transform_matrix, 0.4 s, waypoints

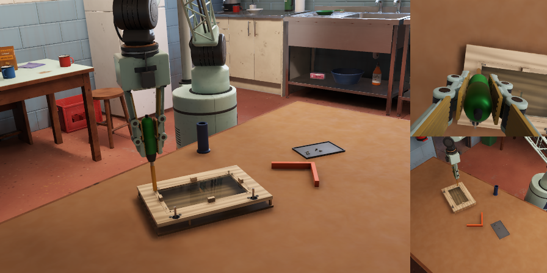R -383 -770 171, 0 3 -100, 100 7 1, 31. Base. Camera -535 -1809 574, 26 90 -35, 95 -30 -5
matrix: -0.065 0.998 0.004 -0.383 0.997 0.065 0.030 -0.770 0.030 0.006 -1.000 0.171; gripper: 0.031
base: 0.000 0.000 0.000

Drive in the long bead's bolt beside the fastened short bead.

matrix: -0.064 0.998 -0.025 -0.377 0.997 0.065 0.049 -0.773 0.050 -0.021 -0.999 0.185; gripper: 0.020
